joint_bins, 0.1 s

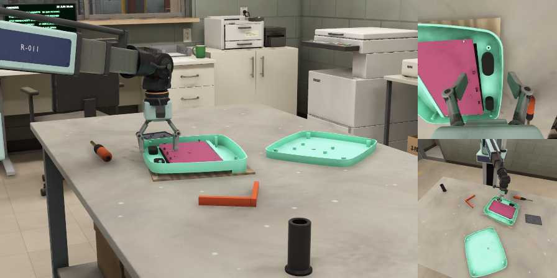R joints -29 79 82 82 -1 -79 -49, 586 288 62, 0 0 -100, -98 21 0, 80. Torso joints 675. Base. Camera 56 -1239 473, 40 89 -23, 91 -41 -1

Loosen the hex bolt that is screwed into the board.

128 127 128 128 128 129 128 212 128 128 128 128
